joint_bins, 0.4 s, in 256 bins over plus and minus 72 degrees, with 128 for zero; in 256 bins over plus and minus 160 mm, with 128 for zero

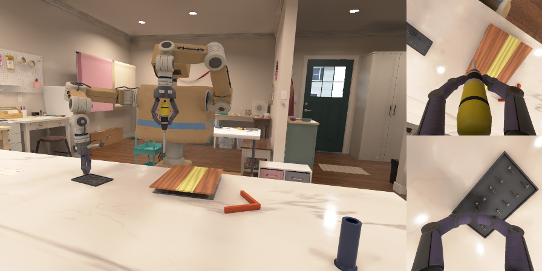R joints 100 32 -109 88 -71 12 119, 427 -250 20, -5 9 -99, 88 47 0, 6, tips 0 -12 130, 0 11 131. L joints 137 3 -104 85 -84 44 110, 375 92 269, 0 0 -100, -51 86 0, 25, tips 0 21 145, 0 -21 146. Torso joints 403. Base. Camera 1327 491 378, -96 -23 -16, -24 97 4

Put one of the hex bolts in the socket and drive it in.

128 128 128 128 128 127 129 12 128 128 128 128 128 128 128 128 128 128 128 128 128 20 128 128 128 128 128 128 128 128 128 128
